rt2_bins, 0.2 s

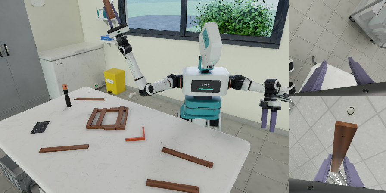R 273 -618 826, -8 -34 94, -25 92 31, 35. L 457 329 144, 34 -1 -94, 93 17 33, 66. Base. Camera 1559 -218 875, -89 -14 -44, -14 99 -4

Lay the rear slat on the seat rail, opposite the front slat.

0 110 98 112 154 117 117 215 128 128 128 128 128 128 124 128 128 128
